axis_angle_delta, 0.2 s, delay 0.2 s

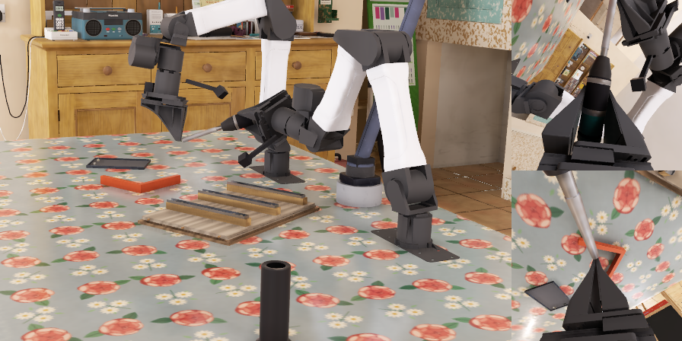R 328 -267 118, 18 9 -98, 50 85 17, 1. L 194 -197 160, 17 -98 9, 45 16 88, 34. Camera 938 1542 473, -40 -89 -22, -92 40 2

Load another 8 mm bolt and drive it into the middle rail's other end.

right position: 0.0 -0.1 0.2; gripper: 0.0
left position: 0.0 0.0 0.1; rotation: -0.53 -0.81 -0.25 0.4; gripper: 2.4
